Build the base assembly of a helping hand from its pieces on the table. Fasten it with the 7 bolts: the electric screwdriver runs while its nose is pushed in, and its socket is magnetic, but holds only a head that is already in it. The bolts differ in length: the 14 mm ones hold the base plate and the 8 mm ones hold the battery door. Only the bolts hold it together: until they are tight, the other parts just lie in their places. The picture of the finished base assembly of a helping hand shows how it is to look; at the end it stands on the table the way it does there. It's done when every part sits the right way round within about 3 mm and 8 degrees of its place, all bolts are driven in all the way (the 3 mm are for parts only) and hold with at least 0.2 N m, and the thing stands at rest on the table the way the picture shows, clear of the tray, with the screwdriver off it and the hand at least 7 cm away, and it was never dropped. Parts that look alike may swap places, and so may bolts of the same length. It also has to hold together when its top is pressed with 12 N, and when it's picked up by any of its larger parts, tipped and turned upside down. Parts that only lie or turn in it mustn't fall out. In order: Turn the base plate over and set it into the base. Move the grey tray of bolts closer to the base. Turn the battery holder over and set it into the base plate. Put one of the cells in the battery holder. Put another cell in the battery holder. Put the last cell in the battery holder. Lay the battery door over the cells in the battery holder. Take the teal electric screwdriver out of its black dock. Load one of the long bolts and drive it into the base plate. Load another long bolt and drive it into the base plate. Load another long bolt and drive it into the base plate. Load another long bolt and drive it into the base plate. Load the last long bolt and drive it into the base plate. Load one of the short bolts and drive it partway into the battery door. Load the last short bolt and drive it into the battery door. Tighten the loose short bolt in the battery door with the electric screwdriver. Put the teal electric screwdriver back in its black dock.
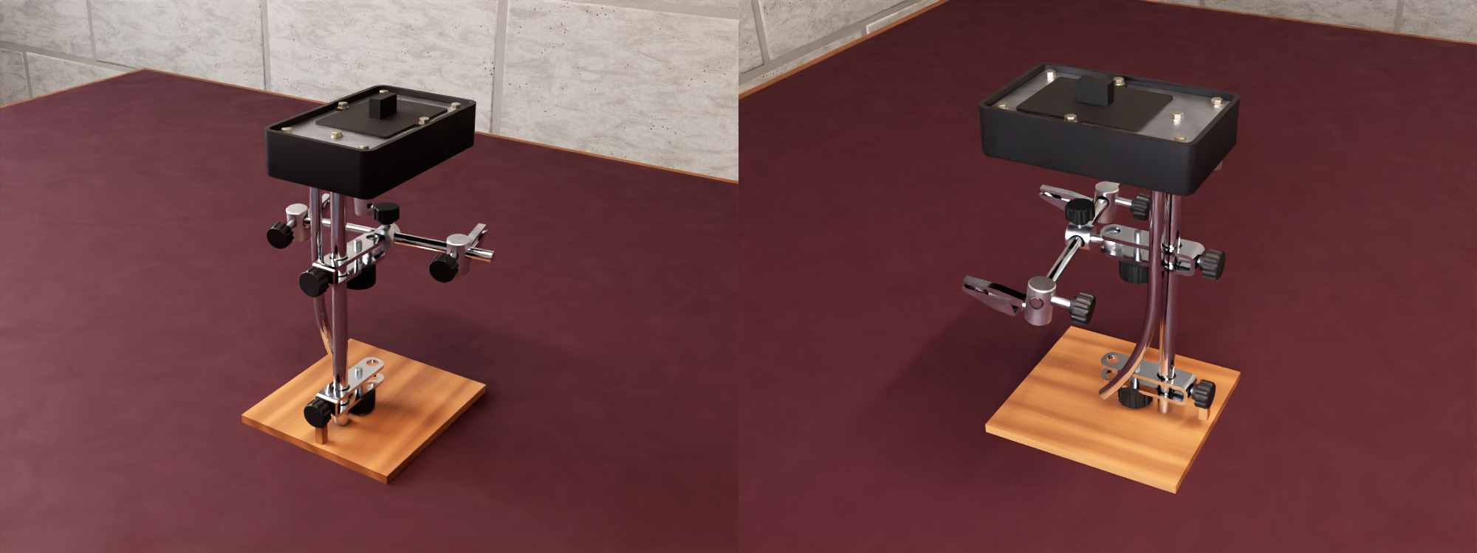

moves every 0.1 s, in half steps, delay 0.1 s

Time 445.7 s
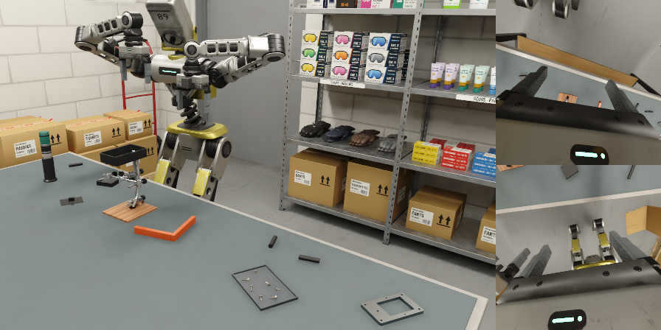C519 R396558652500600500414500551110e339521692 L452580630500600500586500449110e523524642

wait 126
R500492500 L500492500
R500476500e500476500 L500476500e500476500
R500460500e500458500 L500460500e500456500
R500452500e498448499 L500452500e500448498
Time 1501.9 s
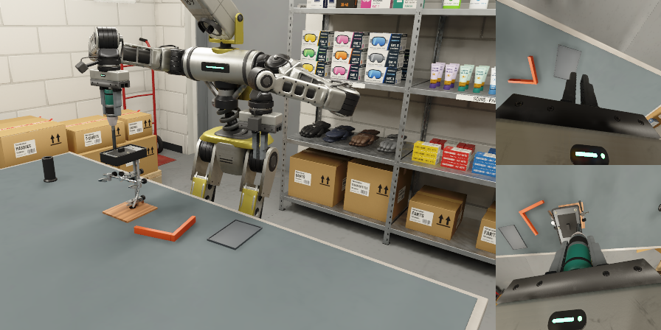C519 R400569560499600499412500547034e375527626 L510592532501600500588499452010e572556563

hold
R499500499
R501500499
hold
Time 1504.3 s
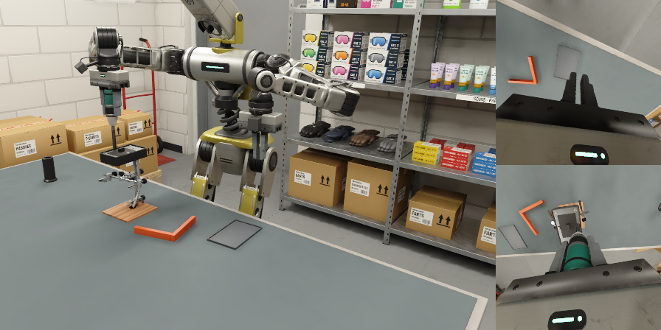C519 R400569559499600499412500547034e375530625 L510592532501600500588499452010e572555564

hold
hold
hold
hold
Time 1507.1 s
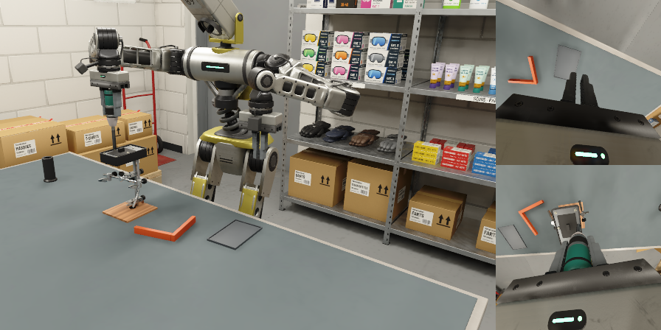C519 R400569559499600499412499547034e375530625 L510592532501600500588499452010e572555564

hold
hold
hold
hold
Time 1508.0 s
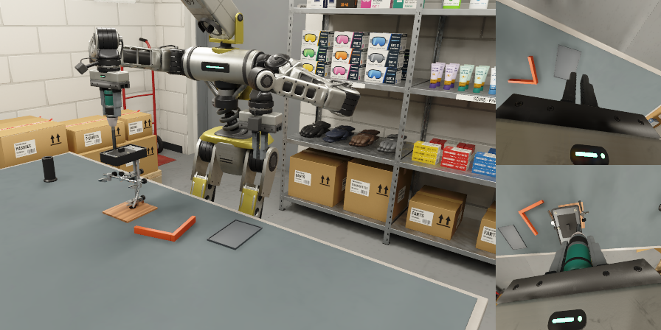C519 R400569559499600499412499547034e375530625 L510592532501600500588499452010e572555564

hold
hold
hold
hold
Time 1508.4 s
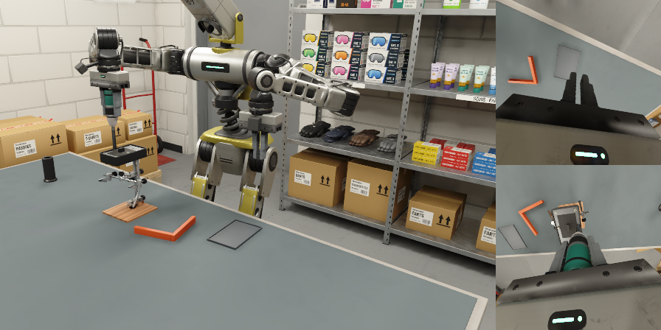C519 R400569559499600499412499547034e375530625 L510592532501600500588499452010e572555564

hold
hold
hold
hold
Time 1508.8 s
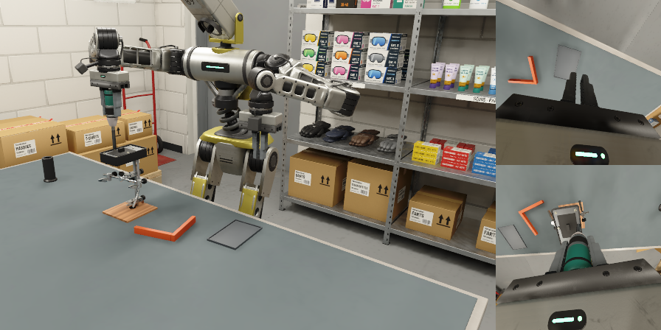C519 R400569559499600499412499547034e375530625 L510592532501600500588499452010e572555564

hold
R500508500
hold
hold
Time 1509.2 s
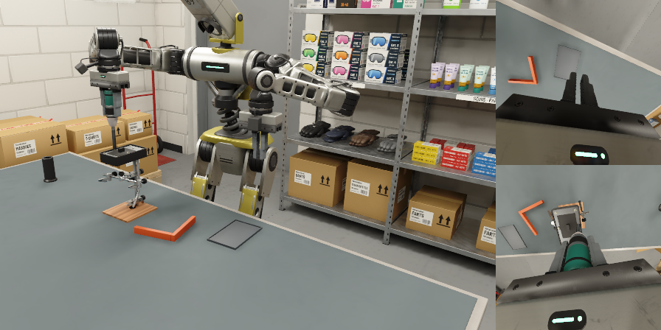C519 R400570559499600499412499547034e375530625 L510592532501600500588499452010e572555564

hold
hold
hold
hold
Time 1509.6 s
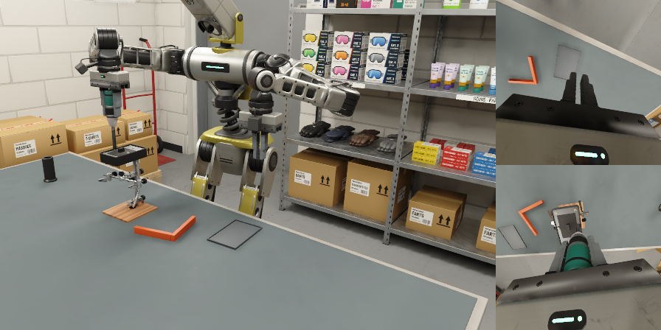C519 R400570559499600499412499547034e375530625 L510592532501600500588499452010e572555564

hold
hold
hold
hold
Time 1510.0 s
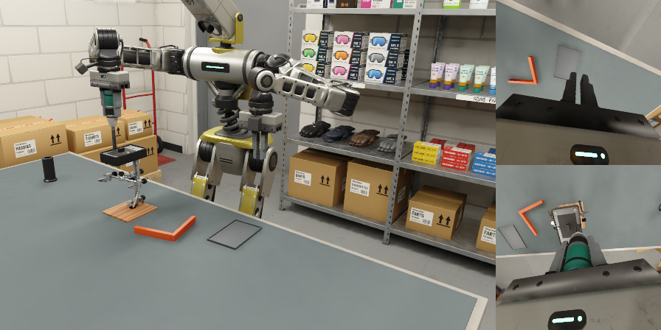C519 R400570559499600499412499547034e375530625 L510592532501600500588499452010e572555564

hold
hold
hold
hold
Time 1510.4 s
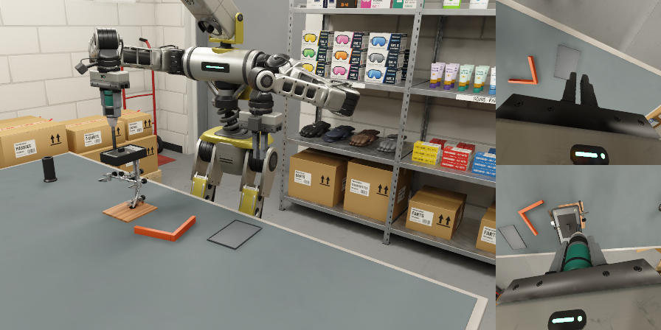C519 R400570559499600499412499547034e375530625 L510592532501600500588499452010e572555564

hold
hold
hold
hold
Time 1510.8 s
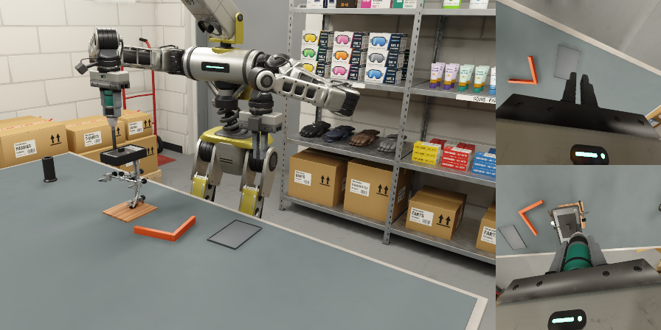C519 R400570559499600499412499547034e375530625 L510592532501600500588499452010e572555564

hold
hold
hold
hold
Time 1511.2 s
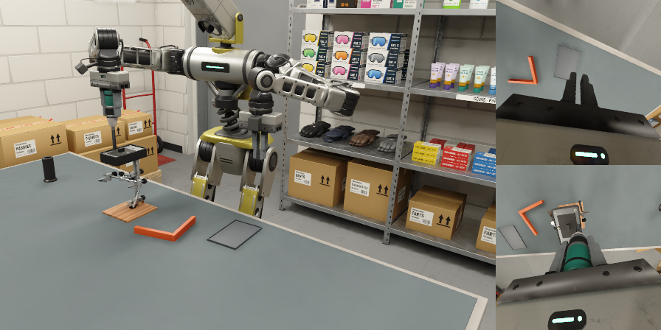C519 R400570559499600499412499547034e375530625 L510592532501600500588499452010e572555564

hold
hold
hold
hold
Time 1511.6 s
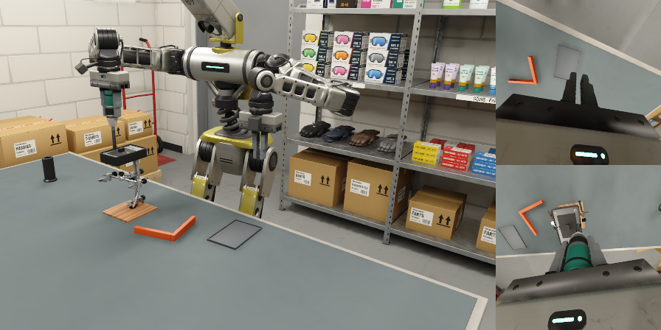C519 R400570559499600499412499547034e375530625 L510592532501600500588499452010e572555564

hold
hold
hold
R500508500
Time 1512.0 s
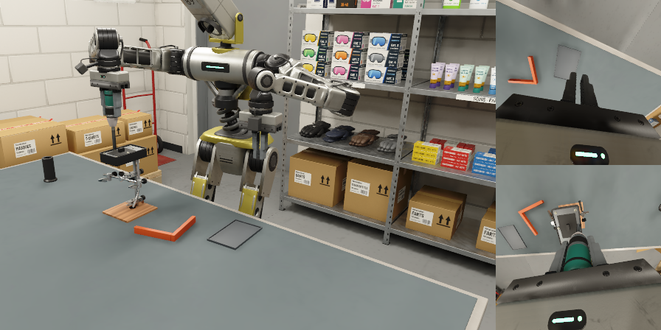C519 R400570559499600499412499547034e375530625 L510592532501600500588499452010e572555564

R500510500
hold
hold
R500510500
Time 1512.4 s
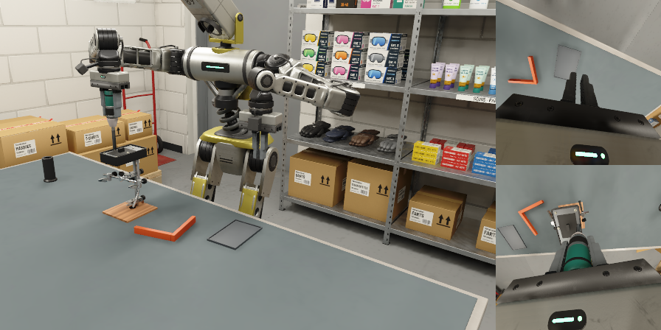C519 R400570559499600499412499547034e375530625 L510592532501600500588499452010e572555564

hold
R500510500
hold
R500510500
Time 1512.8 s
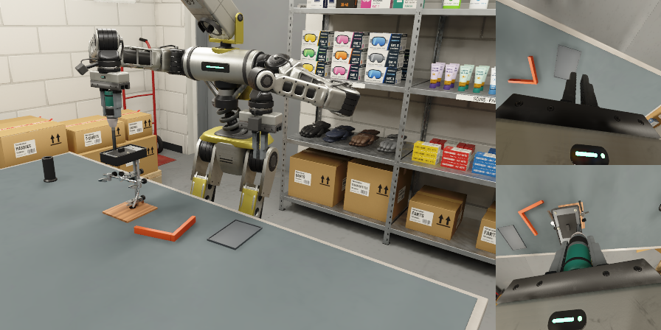C519 R400570559499600499412499547034e375531625 L510592532501600500588499452010e572555564

hold
R500512500
hold
hold
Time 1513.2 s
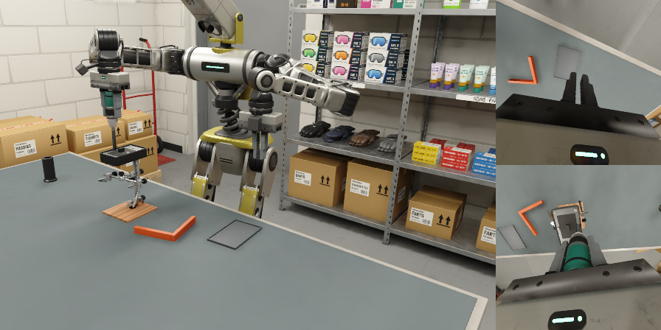C519 R400570559499600499412499547034e375531625 L510592532501600500588499452010e572555564

hold
hold
hold
hold
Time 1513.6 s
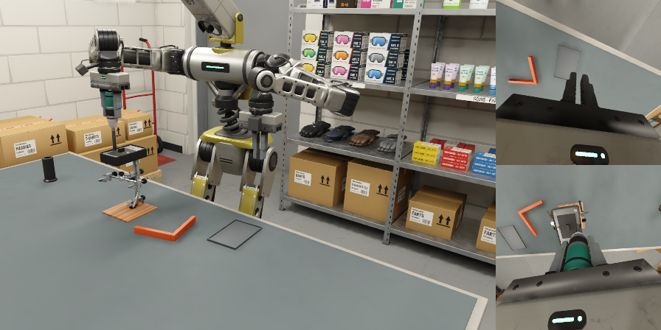C519 R400570559499600499412499547034e375531625 L510592532501600500588499452010e572555564

R500512500
hold
hold
hold
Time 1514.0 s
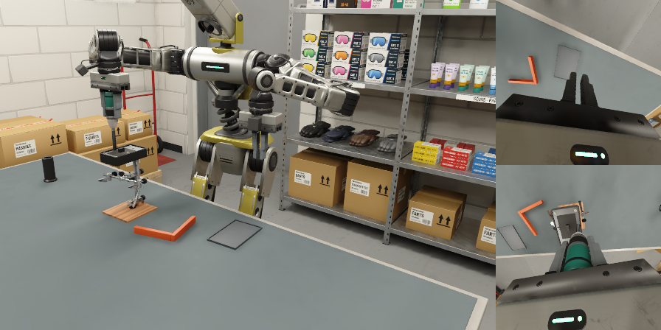C519 R400571559499600499412499547034e375531625 L510592532501600500588499452010e572555564

hold
Re499518499
hold
R500510500
